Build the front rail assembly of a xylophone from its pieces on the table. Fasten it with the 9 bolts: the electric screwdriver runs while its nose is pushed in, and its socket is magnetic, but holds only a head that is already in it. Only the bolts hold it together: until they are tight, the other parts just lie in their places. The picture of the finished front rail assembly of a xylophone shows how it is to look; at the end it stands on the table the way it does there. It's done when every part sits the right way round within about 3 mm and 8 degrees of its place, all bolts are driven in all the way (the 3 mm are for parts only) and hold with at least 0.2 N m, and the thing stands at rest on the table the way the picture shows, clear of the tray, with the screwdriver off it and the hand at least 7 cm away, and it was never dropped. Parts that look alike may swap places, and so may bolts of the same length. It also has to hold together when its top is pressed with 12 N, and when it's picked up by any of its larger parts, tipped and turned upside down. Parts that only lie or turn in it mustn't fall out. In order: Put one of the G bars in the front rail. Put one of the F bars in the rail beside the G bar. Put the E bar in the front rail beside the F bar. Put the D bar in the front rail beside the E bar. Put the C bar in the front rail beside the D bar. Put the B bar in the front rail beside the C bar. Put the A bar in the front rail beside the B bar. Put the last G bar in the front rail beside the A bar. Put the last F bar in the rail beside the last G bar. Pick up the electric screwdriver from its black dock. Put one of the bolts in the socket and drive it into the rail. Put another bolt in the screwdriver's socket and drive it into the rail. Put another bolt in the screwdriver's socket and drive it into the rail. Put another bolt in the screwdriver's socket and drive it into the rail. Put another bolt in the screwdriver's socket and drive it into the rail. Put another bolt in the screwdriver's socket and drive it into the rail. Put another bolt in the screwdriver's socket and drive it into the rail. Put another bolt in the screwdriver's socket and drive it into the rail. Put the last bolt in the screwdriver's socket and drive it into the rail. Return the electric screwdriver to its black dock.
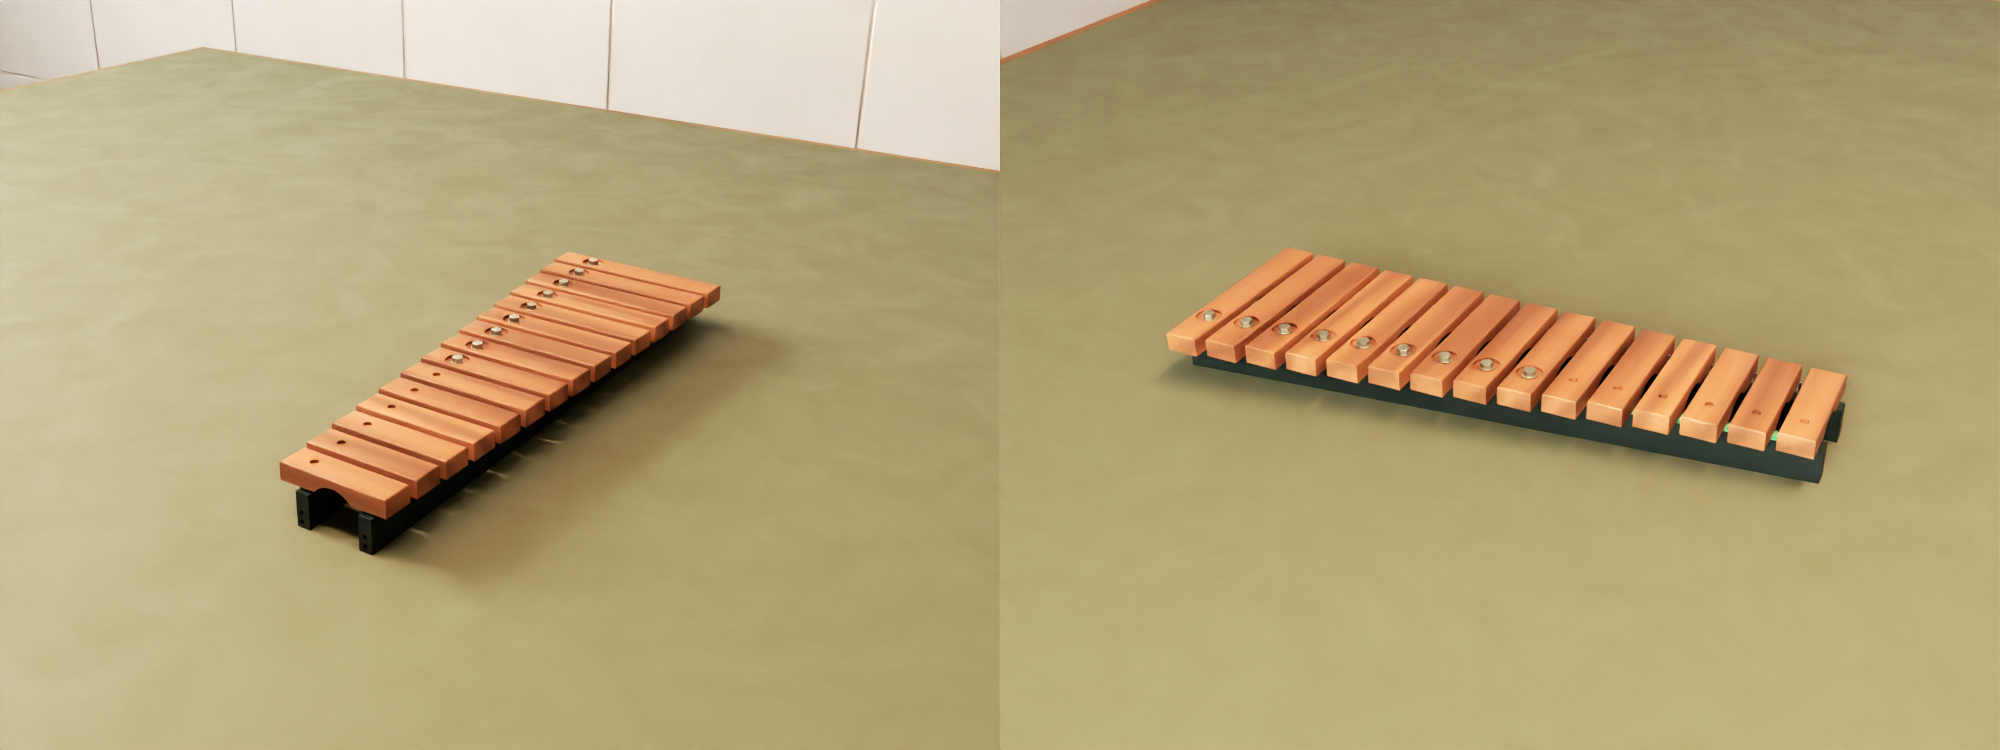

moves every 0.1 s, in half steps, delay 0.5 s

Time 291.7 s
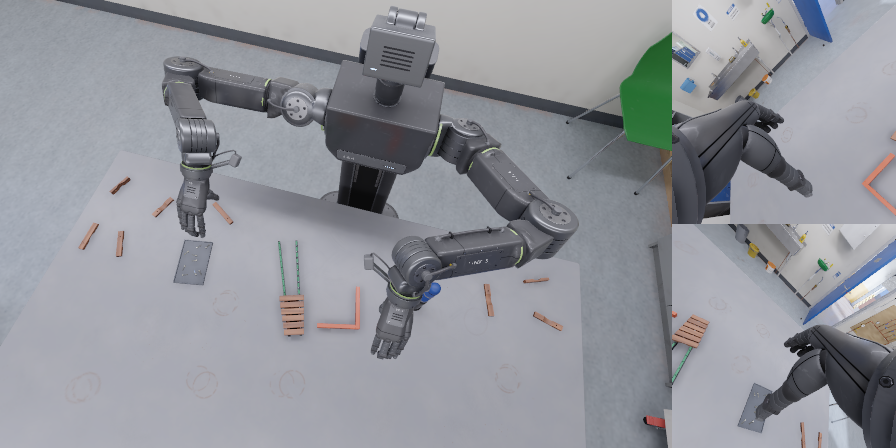C567 R435692332500600500476500403080t513490603i518589604m503589605r489590602l476588586e413674421 L534687268500600500525500597080t513510603i518411604m503411605r489410602l476412586e613654313

R503498503 L502498501
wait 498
R500488502e500490500 L503488503
R500472502e500472500 L503472503e500472500
R501452504e500452500 L502452501e500454500
R503440503e500442498 L502440501e500442498
R503436503e500440498 L502436501e498438499
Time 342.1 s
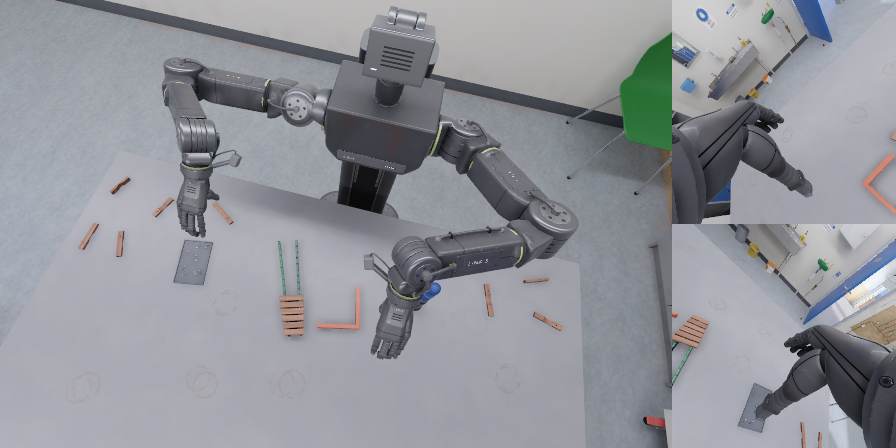C567 R435692333501600500476500403080t513490603i518589604m503589605r489590602l476588586e413674421 L534687268500600501525499597080t513510603i518411604m503411605r489410602l476412586e613654313

R503442503e499444496 L502442501e500442498
R503456503e500456498 L502456501
R503474503 L502474501
hold
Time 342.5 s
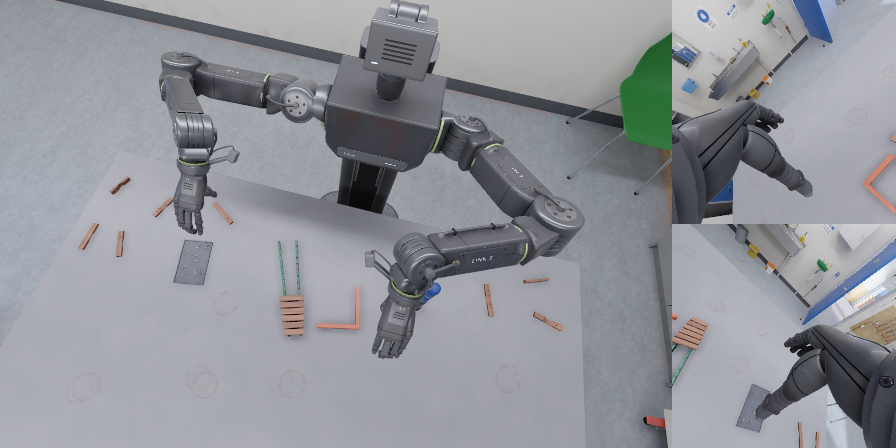C567 R435687333500600500476500403080t513490603i518589604m503589605r489590602l476588586e413670421 L534681268500600501525500597080t513510603i518411604m503411605r489410602l476412586e613650313

hold
hold
hold
hold
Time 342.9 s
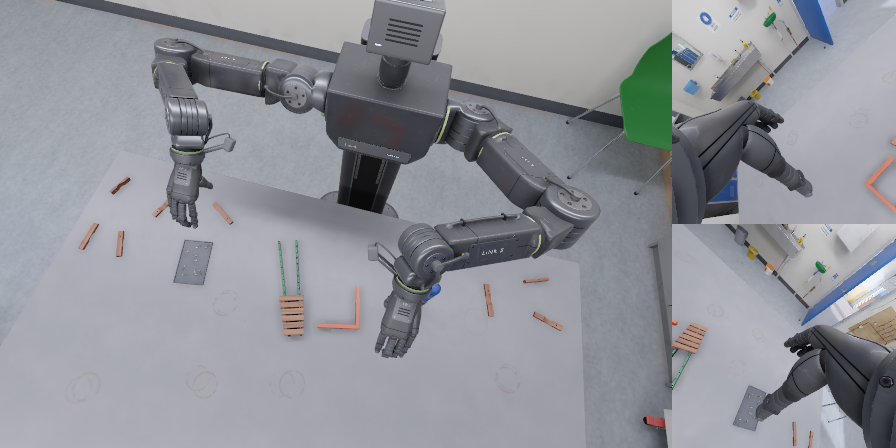C567 R435678333500600500476500403080t513490603i518589604m503589605r489590602l476588586e413660421 L534673268500600500525500597080t513510603i518411604m503411605r489410602l476412586e612640313

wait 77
Lr500503501
Li501500500m501500500r500520500l501510505
Li502500500r501549484l504536503
Lm502500500r502552463l506554484
Lr502535457l505544462
hold
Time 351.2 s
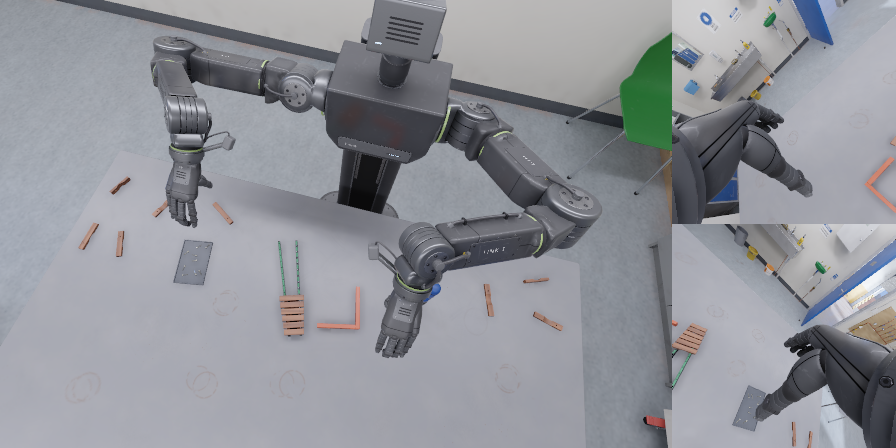C567 R435677333501600500476500403080t513490603i518589604m503589605r489590602l476588586e413659421 L534672268500600501525499597080t513510603i518411604m503411605r489410602l476412586e612639313

Ll501503479
hold
Lr500500498
Lr500500498l500500498
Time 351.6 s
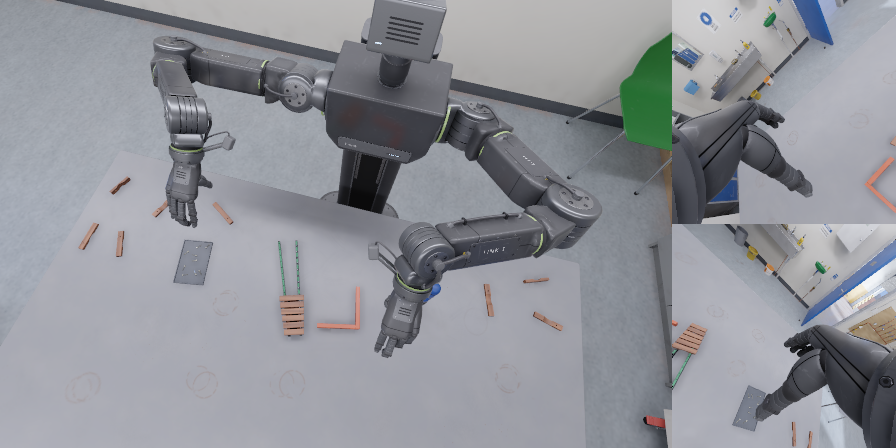C567 R435677333501600500476500403080t513490603i518589604m503589605r489590602l476588586e413659421 L534672268500600501525499597080t513510603i520411604m505411605r491462579l481458583e612639313

hold
Lr500500498
Ll500500499
hold
Rr500497501 Lr500499499l500499499
Ri501500500m501500500r500480500l501490505
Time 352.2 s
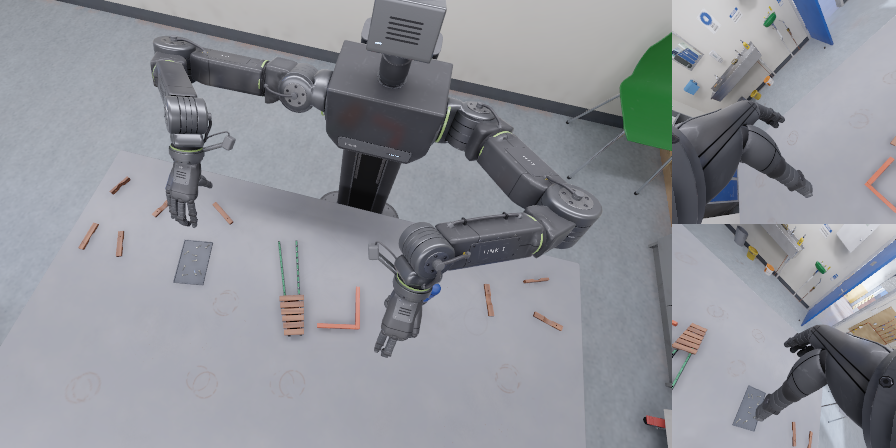C567 R435677333501600500476500403080t513490603i518589604m503589605r489590602l476588586e413659421 L534672268500600501525499597080t513511603i520411604m505411605r492467558l482468552e612639313

Ri502500500r501451484l504464503
Rm502500500r502448462l506446484
Rr502465456l505456462
Rr501489470l502479462
hold
Rl500500495
Rr500500498l501500498
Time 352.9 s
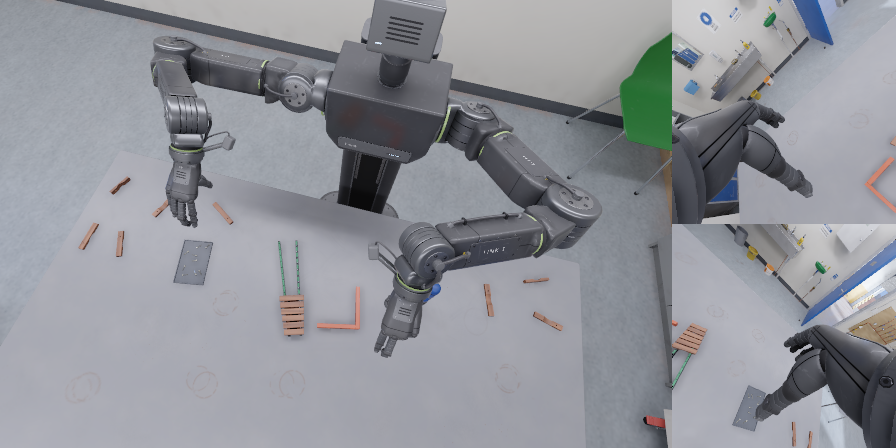C567 R435677333501600500476500403080t513490603i519589604m504589605r489568602l478576591e413659421 L534672268500600501525499597080t513511603i520411604m505411605r492466555l482467550e612639313

hold
hold
Rr500500498
Rl500500499
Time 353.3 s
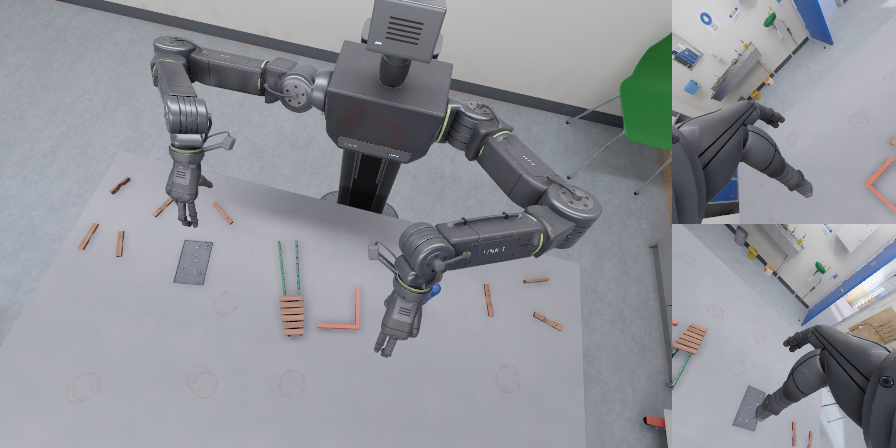C567 R435677333501600500476500403080t513489603i520589604m505589605r491533559l482532553e413659421 L534672268500600501525499597080t513511603i520411604m505411605r492466555l482467550e612639313

hold
hold
Rl500501500
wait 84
R502502501500502498500
R504504501499508490500
R506510499501518479500e500498500
R507516496502528468500
R508524492502538458500
R512528489503548448500
R513532484507558438500
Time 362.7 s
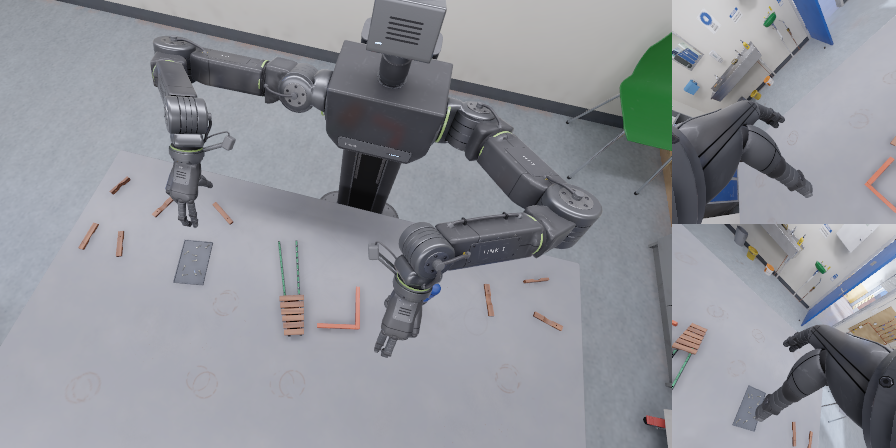C567 R435677332501600500475500403080t513489603i520589604m505589605r491533556l482533550e413659421 L534672268500600501525499597080t513511603i520411604m505411605r492466555l482467550e612639313

R516536481509566432500e497528486
R515540478514576424500e496530485
R514544474520586418500e498518486
R513548470528594414500e497524480 Le498504500
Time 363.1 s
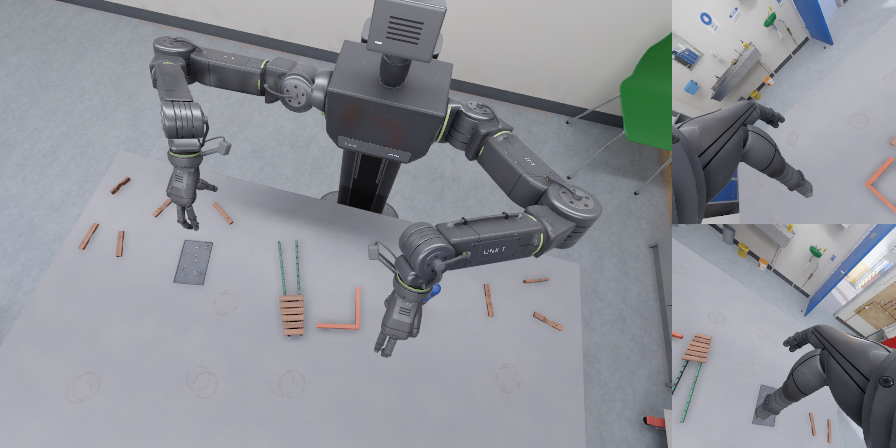C567 R436679331517599500462507408080t513489603i520589604m505589605r491533556l482533550e413659421 L534672268500600501525500597080t513511603i520411604m505411605r492466555l482467550e612639313

R510554468533602411500
R508558465543610410500e497528474
R506562466551618408500
R504568468558618413500e497520466
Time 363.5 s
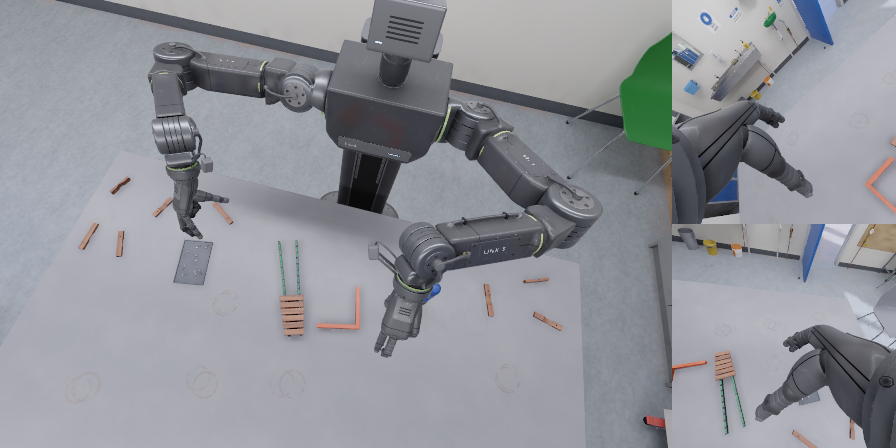C567 R440685327553584492438532428080t513489603i520589604m505589605r491533556l482533550e412662419 L534672268500600501525499597080t513511603i520411604m505411605r492466555l482467550e613639313

R501576473565620417500e497518466
R498578478573620423500e499512463
R498582486579620428500
R499584494582618434500e501506463
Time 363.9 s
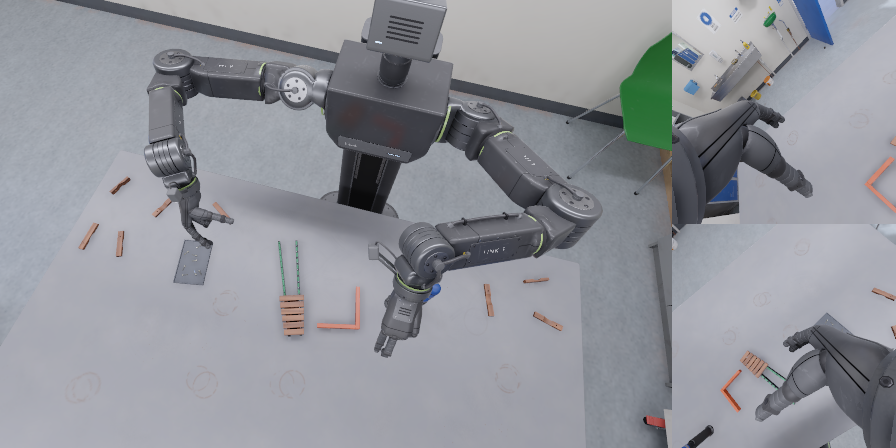C567 R442693321577553465438575477080t513489603i520589604m505589605r491533556l482533550e412666416 L534672268500600500525500597080t513511603i520411604m505411605r492466555l482467550e613639313

R499584502586618441500e499502463 Le498508500
R496578509586614447500
R496572516587610453500e499498465
R495564522584606458500e502492467
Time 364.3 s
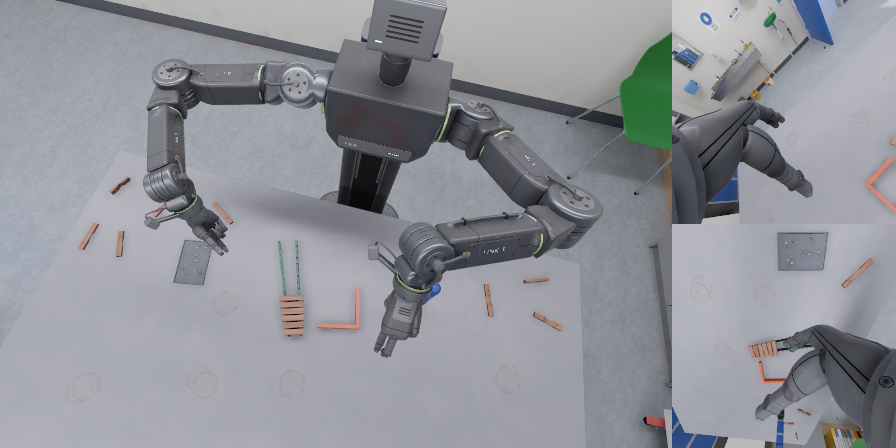C567 R441705314561536430490592538080t513489603i520589604m505589605r491533556l482533550e412669411 L534672268500600500525499597080t513511603i520411604m505411605r492466555l482467550e613639313

R493556522580602465500
R492548525575594470500e503488470
R491540523570586476500 Le498504500
R491530521563578480500e502484475
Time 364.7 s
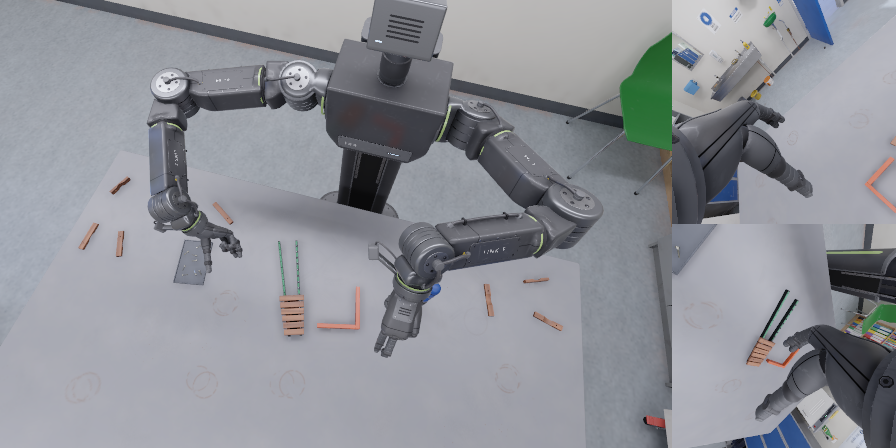C567 R440720313524558422558556560080t513489603i520589604m505589605r491533556l482533550e412670405 L534672268500600500525500597080t513511603i520411604m505411605r492466555l482467550e613639313

R492526518554570484500 Le498508500
R492516517545562489500e501478481
R493516514537550491500 Le498508499
R494508510529538493500e502484485
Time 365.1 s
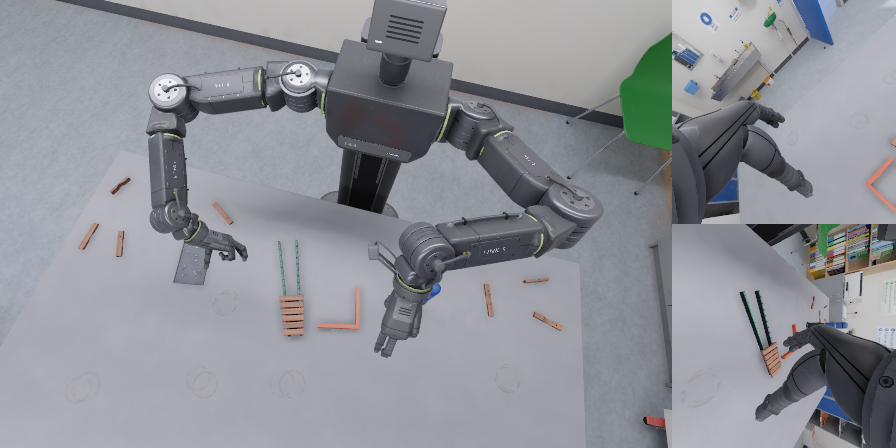C567 R437732317501588452595514528080t513489603i520589604m505589605r491533556l482533550e412669400 L534672268500600500525500597080t513511603i520411604m505411605r492466555l482467550e613639313

R498506507519526495500 Le498508500
R499500504510516498500e501488489
Le498506500
Re500492494
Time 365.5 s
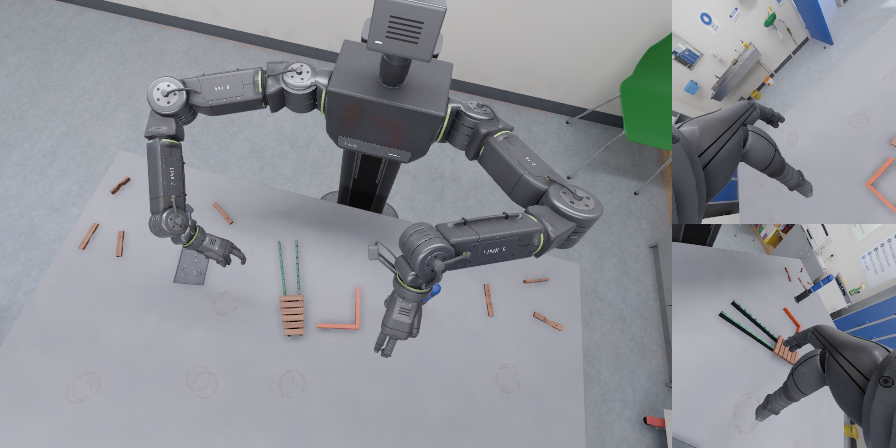C567 R435738321497599485599501487080t513489603i520589604m505589605r491533556l482533550e412668397 L534672268500600501525499597080t513511603i520411604m505411605r492466555l482467550e613639313

hold
hold
hold
hold
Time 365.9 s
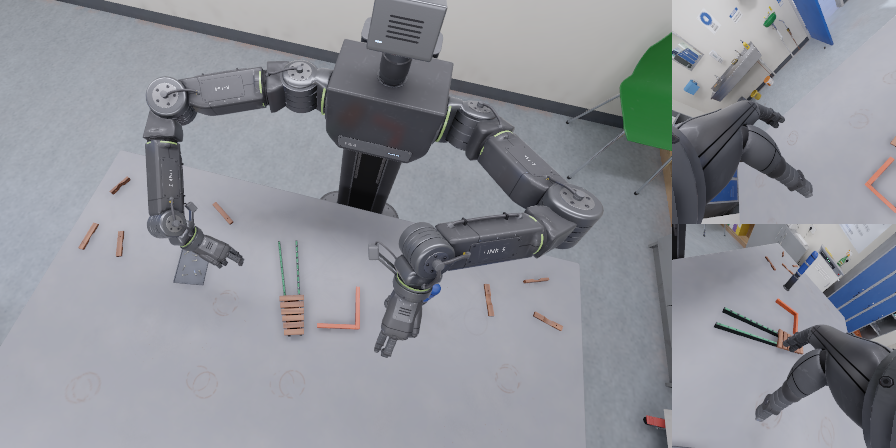C567 R434739323500600499595500469080t513489603i520589604m505589605r491533556l482533550e413667396 L534672268500600501525499597080t513511603i520411604m505411605r492466555l482467550e613639313

hold
hold
hold
hold
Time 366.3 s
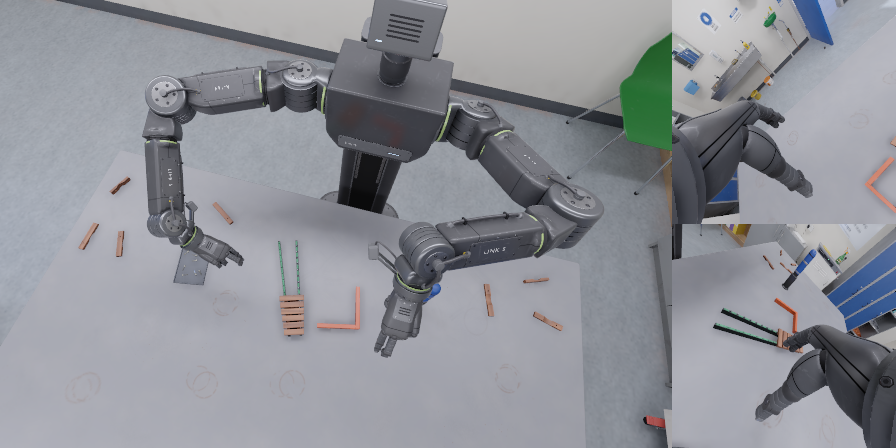C567 R434739323500600499595500468080t513489603i520589604m505589605r491533556l482533550e412666396 L534671268500600501525499597080t513511603i520411604m505411605r492466555l482467550e613638313

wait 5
R502500501t500502501i500495501m500498500
R502514501t500505501m500495500
R502530501t500507501i500493501m500493500
R502544501t500507501i500494500m500490500
R502550501t500508500i500493500m500494500
R502550501t500511500i500490500m500491500
R502548501500500502500t500511500i500494500
R503548503t500512500i500491500m500489500
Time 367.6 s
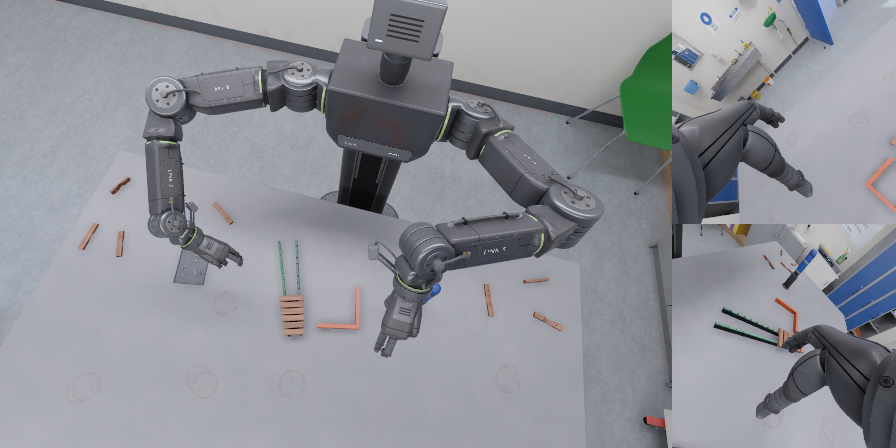C567 R434741323500600499595500468080t513493604i520584605m505586605r491533556l482533550e413666395 L534672268500600501525499597080t513511603i520411604m505411605r492466555l482467550e613638313

R505548503t500502500i500499500m500499500
R503550503t500511499i500494500m500494499r500501498l500500499
R500548502500500500500t501523496i499488499m500489498r500500497l500500498
R500534502t502533491i499482497m499483496l501500498
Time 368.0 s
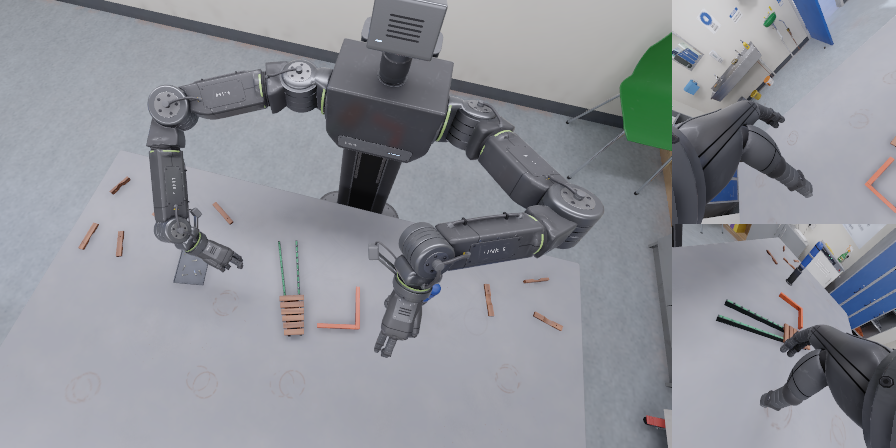C567 R434749323500600500595500468059t513503605i520574605m505577605r491533556l482533550e413669393 L534672268500600501525499597080t513511603i520411604m505411605r492466555l482467550e613638313

Rt503529490i499482496m499483496r500500497l501500498
Rt502520491i499485496m500485496l501500498
Rt498481506i501505502m501503503r500500502l500500502
R502498501r500500502l500500501
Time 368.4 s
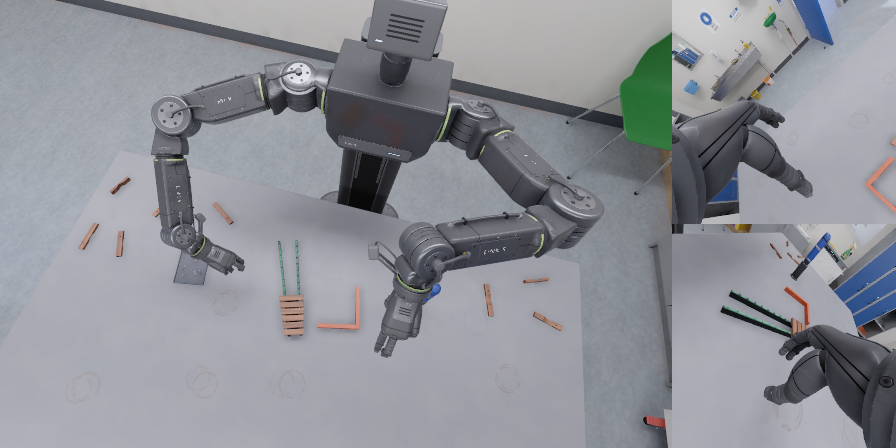C567 R435758323500600500595500468043t513513604i520569606m505570605r491534555l482533550e414672390 L534672268500600501525499597080t513511603i520411604m505411605r492466555l482467550e613638313

Rm500509504
Rr500500501l500500501
hold
hold
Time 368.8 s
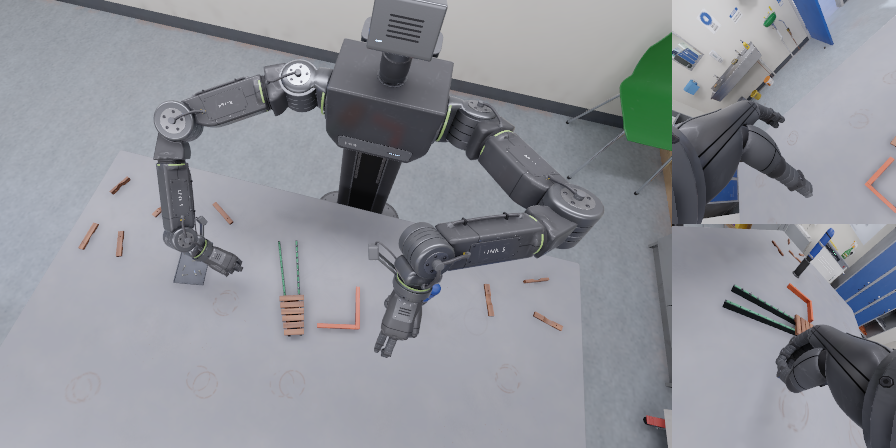C567 R434761323500600500595500468000t515544596i518550602m505550600r491534552l482533547e415675388 L534672268500600501525499597080t513511603i520411604m505411605r492466555l482467550e613638313

hold
hold
B500497499
B499491496
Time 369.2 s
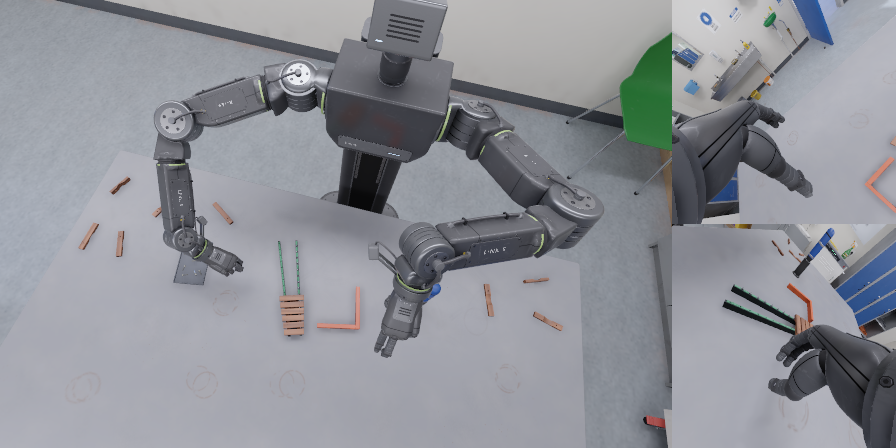C567 R434762323500600500595500468025t512520604i520559605m505559605r492533555l482533549e415675388 L534672268500600501525499597080t513511603i520411604m505411605r492466555l482467550e613638313

B498482491
B498473487
B497464484
B496457480
B495451477
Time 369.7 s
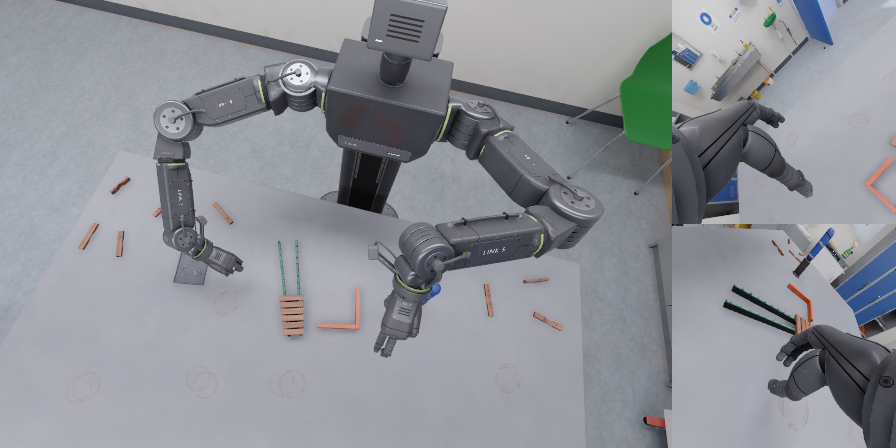C567 R434761323499600500595501468026t512520604i520559605m505559605r492533555l482533550e415675388 L534672268500600501525499597080t513511603i520411604m505411605r492466555l482467550e612638313

B494446475
B494442473
B493439471
B493437471
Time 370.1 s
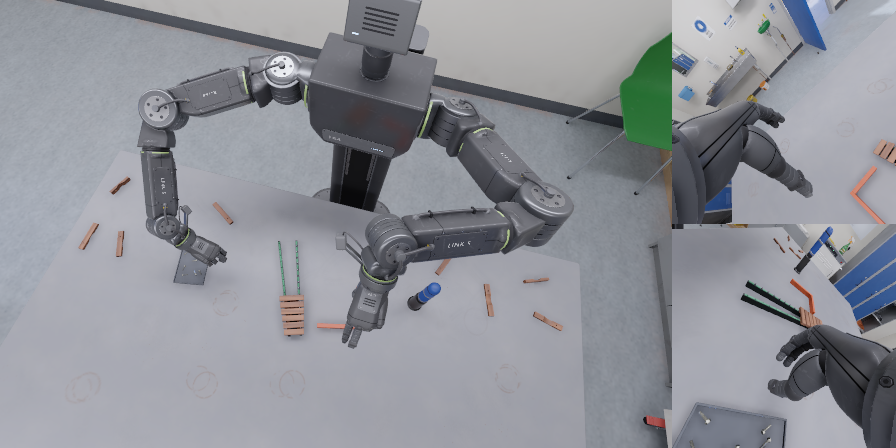C567 R421761330499600500593501465026t512520604i520559605m505559605r492533555l482533550e404675396 L519672272500600501528499596080t513511603i520411604m505411605r492466555l482467550e599638314

B493436471
B494437471
B494439471
B494443473
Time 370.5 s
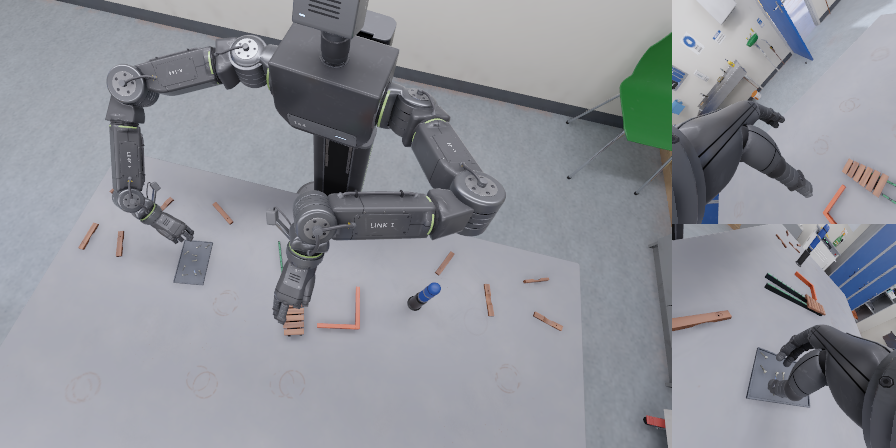C567 R390761351500600500590500457026t512520604i520559605m505559605r492533555l482533550e382675415 L483672284500600501536499593080t513511603i520411604m505411605r492466555l482467550e570638318

B494447475
B495453478
B496459481
B497467485
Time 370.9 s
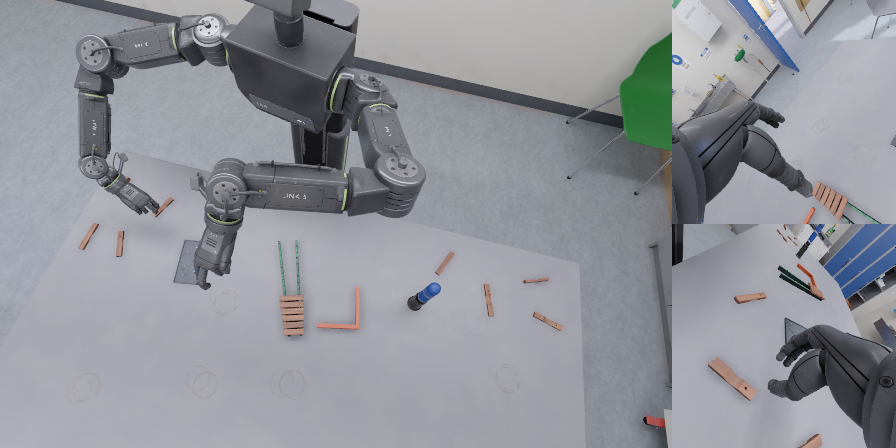C567 R360762374500600500586500449026t512520604i520559605m505559605r492533555l482533550e357675439 L446671300500600500544499590080t513511603i520411604m505411605r492466555l482467550e536638326

B498475488
B499483492
hold
hold
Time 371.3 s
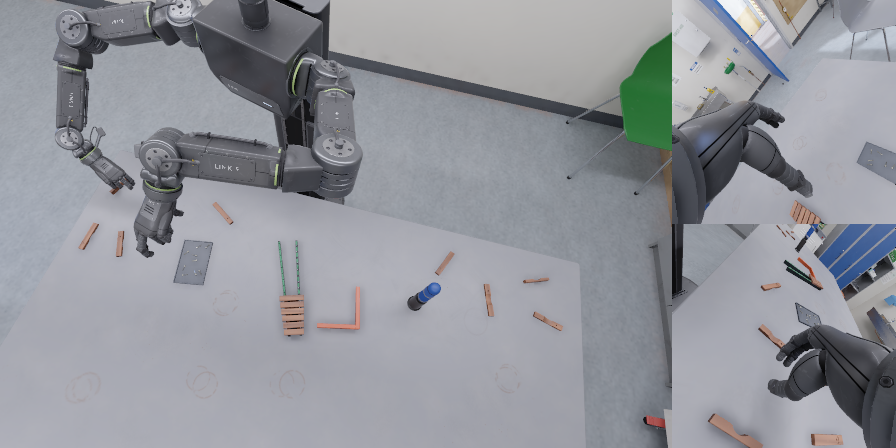C567 R337762395500600500582500443026t512520604i520559605m505559605r492533555l482533550e338675461 L418671315500600500551500586080t513511603i520411604m505411605r492466555l482467550e509638335

hold
hold
hold
hold
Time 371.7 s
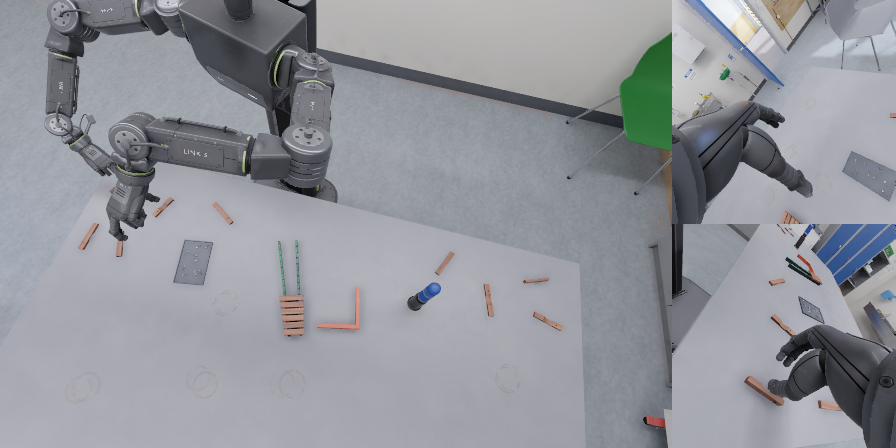C567 R328762405500600500580500441026t512520604i520559605m505559605r492533555l482533550e329675472 L406672322500600500553499585080t513511603i520411604m505411605r492466555l482467550e495638340

hold
hold
hold
hold
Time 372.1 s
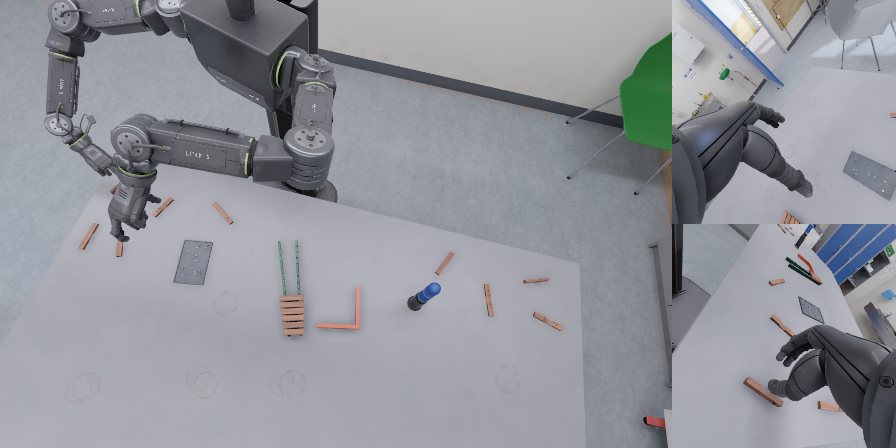C567 R328761404500600500580501441026t512520604i520559605m505559605r492533555l482533550e329675472 L407672321500600501553499585080t513511603i520411604m505411605r492466555l482467550e495638340

hold
hold
hold
hold
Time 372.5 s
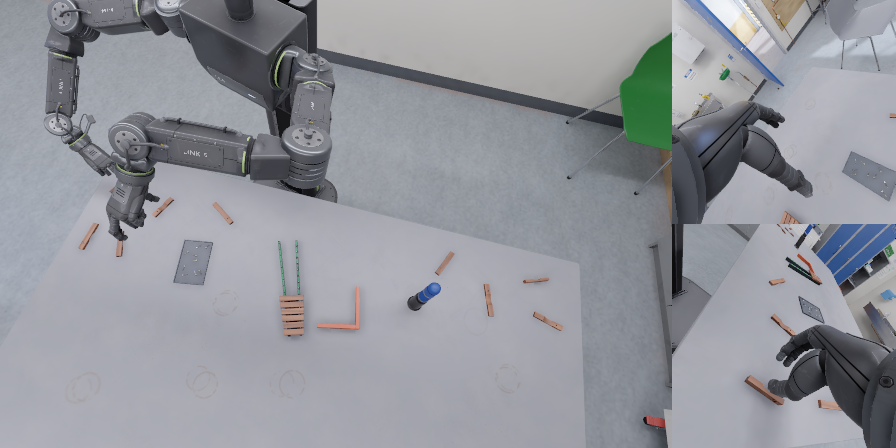C567 R328762405500600500580500441026t512520604i520559605m505559605r492533555l482533550e329675472 L406672322500600500553499585080t513511603i520411604m505411605r492466555l482467550e494638340

hold
hold
hold
hold
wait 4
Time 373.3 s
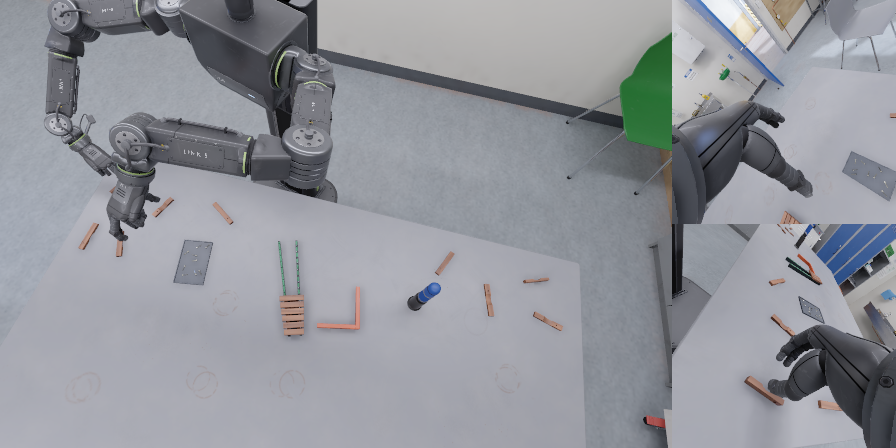C567 R328761405500600500580500441026t512520604i520559605m505559605r492533555l482533550e329675472 L406672321500600501553499585080t513511603i520411604m505411605r492466555l482467550e494638340

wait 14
R502510501
R501526504
R500546506
R498560509500502500500
R500562508
R500558508
R501546506
R503536503
R502522501
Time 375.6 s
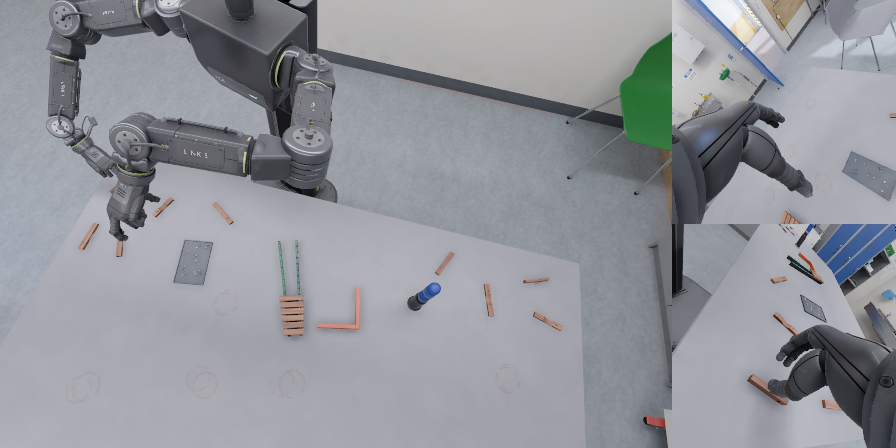C567 R327765405500600500580500441026t512520604i520559605m505559605r492533555l482533550e329677471 L406672322500600500553499585080t513511603i520411604m505411605r492466555l482467550e494638340

R502510501
hold
hold
Rt500501500i500499500m500499500
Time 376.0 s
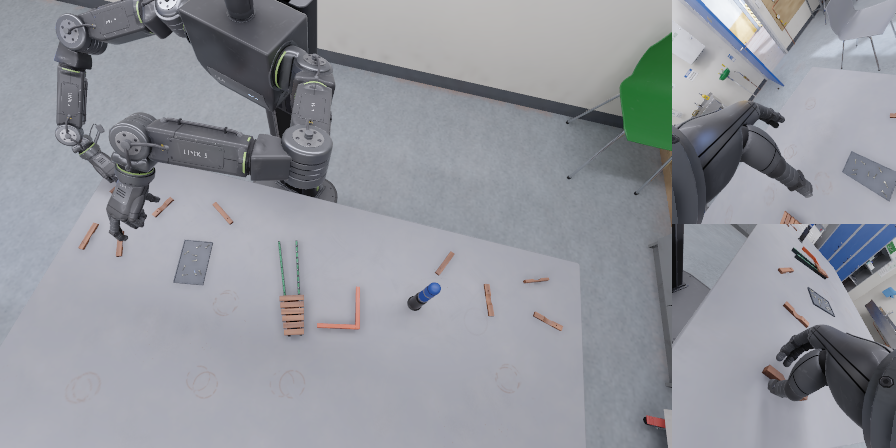C567 R327776406500600500580500440026t512520604i520559605m505559605r492533555l482533550e331683467 L406672321500600500553499585080t513511603i520411604m505411605r492466555l482467550e494638340

Rt500504500i500496500m500496500
hold
Rt500504500i500496500m500496500
Rt500503500i500496500m500495500
